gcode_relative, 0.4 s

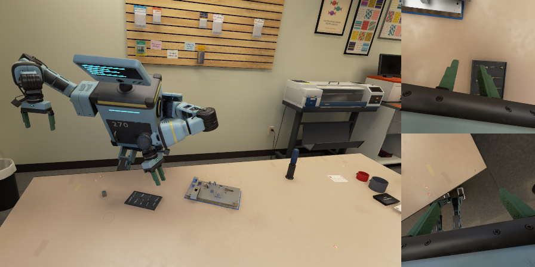R 415 -311 291, 0 0 -100, 0 -100 0, 110. L 453 270 84, 12 38 -92, 95 -30 0, 36. Base. Camera 1389 478 731, -92 -3 -38, -7 100 7

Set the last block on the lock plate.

T2 G91 G1 X17.4 Y-90.8 Z-4.4 A-8.6 B3.1 C-15.3 S36.0
